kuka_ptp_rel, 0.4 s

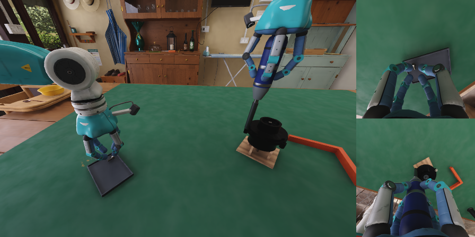R joints 73 49 -54 100 -94 103 2, 462 -195 236, -1 -1 -100, -46 -89 2, 27, tips 0 -20 122, 21 0 122, 0 20 123, -21 0 122. L joints 60 47 -73 105 -110 81 -37, 415 191 43, 0 0 -100, -29 -96 0, 20, tips 0 17 123, 17 0 123, 0 -17 123, -17 0 123. Torso joints 445. Base. Head 0 32. Camera 166 0 300, 85 0 -52, 0 -100 0

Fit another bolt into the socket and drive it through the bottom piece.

R: PTP_REL {A1 -0.11, A2 0.01, A3 -0.07, A4 -0.07, A5 -0.12, A6 -0.13, A7 -0.13}
R: GRIP(12.7)
L: GRIP(20.3)
